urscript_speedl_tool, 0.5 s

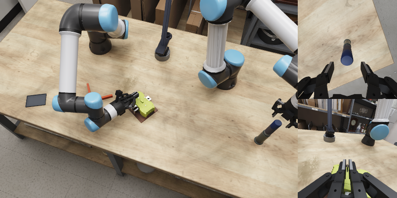R -88 1087 658, 69 21 69, 72 -20 -66, 6. L 574 955 453, 0 100 0, 65 0 -76, 62. Camera 1221, -1 86 51, 100 1 0

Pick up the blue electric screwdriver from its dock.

speedl(in_tool([-0.053, 0.059, 0.066, 0.00, 0.14, 0.35]), a=5) # right
rq_move(247) # right
speedl(in_tool([0.000, 0.000, 0.000, 0.00, 0.00, 0.00]), a=5) # left
rq_move(70) # left
